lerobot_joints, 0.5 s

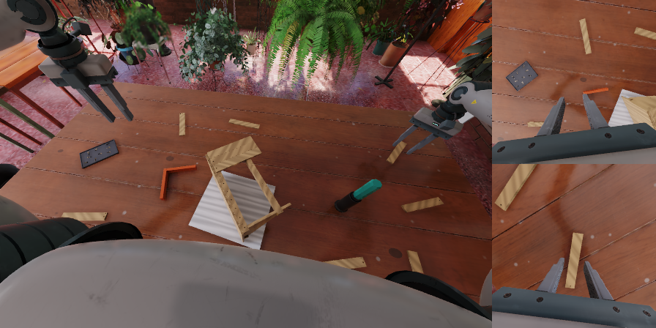R joints 79 56 -90 57 -90 79 39, 664 -604 43, -1 0 -100, 62 78 0, 49. L joints 114 78 -100 119 100 -99 57, 455 458 258, 0 0 -100, 27 -96 0, 44. Torso joints 663. Base. Camera 123 10 613, 52 8 -85, 15 -99 0
{"right_j1.pos": 79.3, "right_j2.pos": 56.2, "right_j3.pos": -90.4, "right_j4.pos": 57.1, "right_j5.pos": -89.8, "right_j6.pos": 79.1, "right_j7.pos": 39.2, "right_grip.pos": 38, "left_j1.pos": 113.6, "left_j2.pos": 78.3, "left_j3.pos": -100.0, "left_j4.pos": 119.4, "left_j5.pos": 100.3, "left_j6.pos": -99.2, "left_j7.pos": 57.0, "left_grip.pos": 35, "t1.pos": 662.5, "forward.pos": 0.0, "left.pos": 0.0, "turn_left.pos": 0.0}

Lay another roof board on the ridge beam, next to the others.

{"right_j1.pos": 76.6, "right_j2.pos": 55.5, "right_j3.pos": -90.2, "right_j4.pos": 56.0, "right_j5.pos": -89.8, "right_j6.pos": 76.2, "right_j7.pos": 38.7, "right_grip.pos": 31, "left_j1.pos": 113.6, "left_j2.pos": 78.3, "left_j3.pos": -100.0, "left_j4.pos": 119.4, "left_j5.pos": 100.3, "left_j6.pos": -99.2, "left_j7.pos": 57.0, "left_grip.pos": 35, "t1.pos": 662.6, "forward.pos": 0.0, "left.pos": 0.1, "turn_left.pos": 0.0}
